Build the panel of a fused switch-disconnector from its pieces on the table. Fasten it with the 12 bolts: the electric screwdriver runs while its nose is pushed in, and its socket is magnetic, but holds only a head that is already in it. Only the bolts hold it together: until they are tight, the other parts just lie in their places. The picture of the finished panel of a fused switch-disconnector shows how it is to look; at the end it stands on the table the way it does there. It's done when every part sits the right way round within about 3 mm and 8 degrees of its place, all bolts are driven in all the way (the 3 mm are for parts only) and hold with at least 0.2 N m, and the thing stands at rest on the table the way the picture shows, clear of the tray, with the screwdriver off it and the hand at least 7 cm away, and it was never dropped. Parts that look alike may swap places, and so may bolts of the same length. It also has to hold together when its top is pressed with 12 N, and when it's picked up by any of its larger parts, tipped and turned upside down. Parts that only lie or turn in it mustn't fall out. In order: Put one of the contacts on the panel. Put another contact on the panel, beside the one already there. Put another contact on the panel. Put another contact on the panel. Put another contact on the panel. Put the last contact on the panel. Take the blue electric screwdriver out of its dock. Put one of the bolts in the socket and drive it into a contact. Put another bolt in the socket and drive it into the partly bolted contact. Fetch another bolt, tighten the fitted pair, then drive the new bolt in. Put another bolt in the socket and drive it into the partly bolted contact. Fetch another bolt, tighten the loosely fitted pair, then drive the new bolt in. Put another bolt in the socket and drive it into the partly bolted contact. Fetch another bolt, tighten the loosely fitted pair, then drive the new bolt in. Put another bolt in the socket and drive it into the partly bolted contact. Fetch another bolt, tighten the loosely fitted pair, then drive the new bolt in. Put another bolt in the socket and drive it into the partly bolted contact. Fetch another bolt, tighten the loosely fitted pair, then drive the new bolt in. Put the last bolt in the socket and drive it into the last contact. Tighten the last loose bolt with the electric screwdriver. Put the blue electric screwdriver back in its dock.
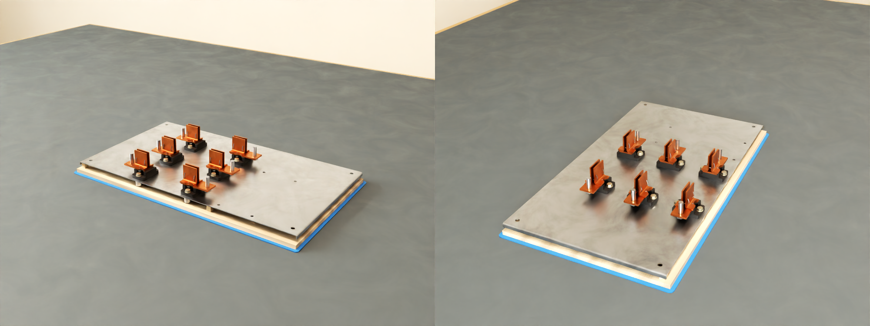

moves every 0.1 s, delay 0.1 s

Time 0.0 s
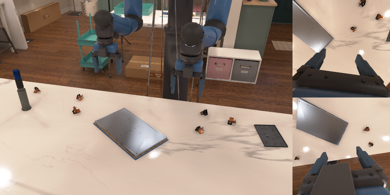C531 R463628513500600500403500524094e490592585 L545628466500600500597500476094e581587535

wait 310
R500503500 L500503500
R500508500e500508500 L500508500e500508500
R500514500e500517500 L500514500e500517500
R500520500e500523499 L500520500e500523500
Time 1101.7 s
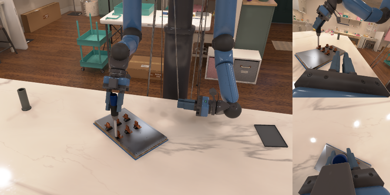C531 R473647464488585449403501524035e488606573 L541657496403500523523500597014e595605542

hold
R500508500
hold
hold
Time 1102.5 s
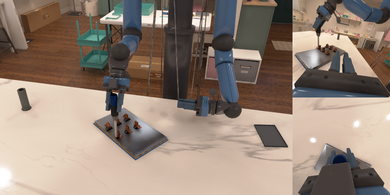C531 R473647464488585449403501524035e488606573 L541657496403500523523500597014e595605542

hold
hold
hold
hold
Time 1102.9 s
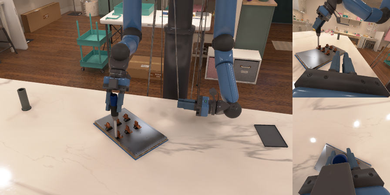C531 R473647464488585449403501524035e488606573 L541657496403500523523500597014e595605542

hold
hold
hold
hold
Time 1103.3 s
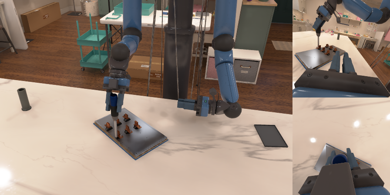C531 R473647464488585449403501524035e488606573 L541657496403500523523500597014e595605542

hold
hold
hold
hold
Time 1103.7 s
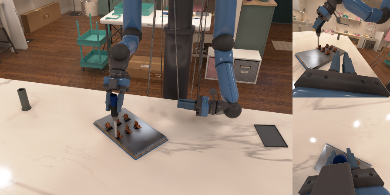C531 R473647464488585449403501524035e488606573 L541657496403500523523500597014e595605542

hold
hold
hold
hold
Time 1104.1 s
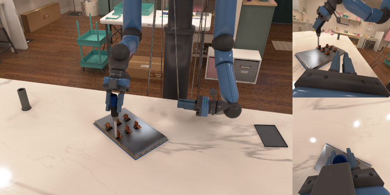C531 R473647464488585449403501524035e488606573 L541657496403500523523500597014e595605542

hold
hold
hold
hold
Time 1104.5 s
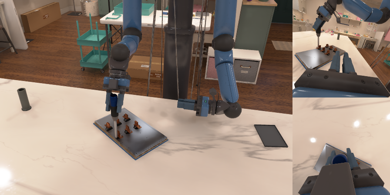C531 R473648464488585449403501524035e488606573 L541657496403500523523500597014e595605542

hold
hold
hold
hold
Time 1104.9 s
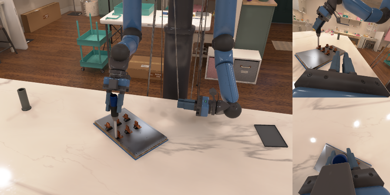C531 R473648464488585449403501524035e488606573 L541657496403500523523500597014e595605542

hold
hold
hold
hold
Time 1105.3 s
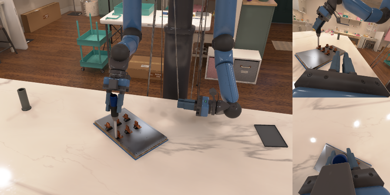C531 R473648464488585449403501524035e488606573 L541657496403500523523500597014e595605542

hold
R500503501
R500502501
R500501500
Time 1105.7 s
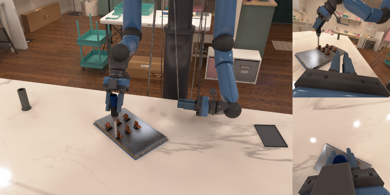C531 R473647464488585449403501524035e488606573 L541657496403500523523500597014e595605542

R500500500
R500499500
hold
hold
hold
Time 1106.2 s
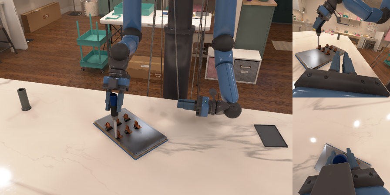C531 R473647464489585449403501524035e488606573 L541658496403500523523500597014e595605542

hold
hold
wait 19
R500500500
R500499500
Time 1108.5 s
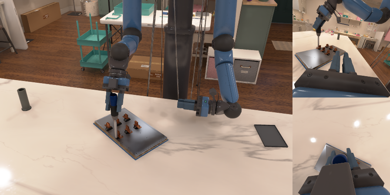C531 R473647464489585449403501524035e488606573 L541658496403500523523500597014e595605542

R500497500
R500495500
R501494500
hold
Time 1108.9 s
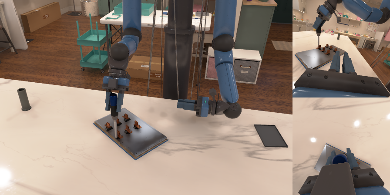C531 R473647464489586449403502524035e488606573 L541658495403500523523499597014e595605542

hold
hold
hold
hold
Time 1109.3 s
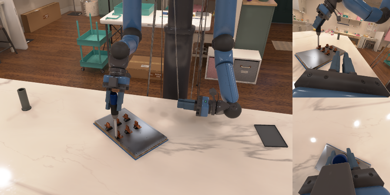C531 R473645464489585449403501524035e488606572 L541658496403500523523500597014e595605542

hold
hold
R500499501
hold
hold
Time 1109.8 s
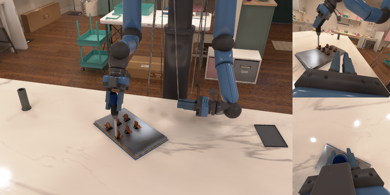C531 R473645464489585449403502524035e488606572 L541658495403500523523500597014e595605542

hold
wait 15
R500492500
R500484500
R503480503
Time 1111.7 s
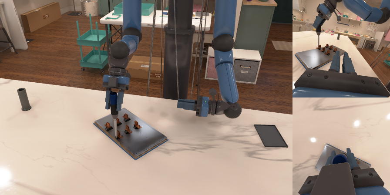C531 R473644464489585449403502524035e488606572 L541658495403500523523500597014e595605542

R508481507
R510492509
R510505508
R506512506
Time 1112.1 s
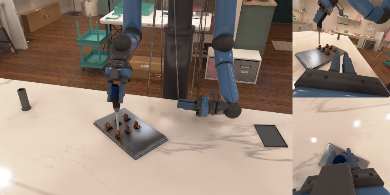C531 R476638466489586449403502524035e489606573 L541658495403500523523500597014e595605542

R502513503
R500509501
hold
hold
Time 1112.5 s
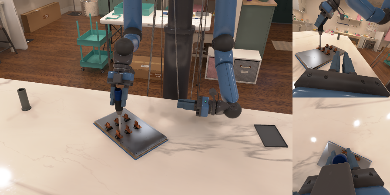C531 R477643467489585449403502524035e489606576 L541658495403500523523500597014e595605542

hold
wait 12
R501500500
R501501500
R501502501
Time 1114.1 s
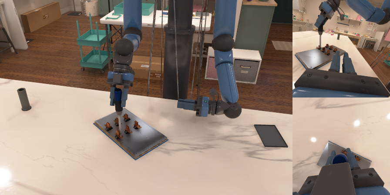C531 R477644467489585449403502524035e489606576 L541658495403500523523500597014e595605542

R501502501
R500502501
R499501500
R500501500
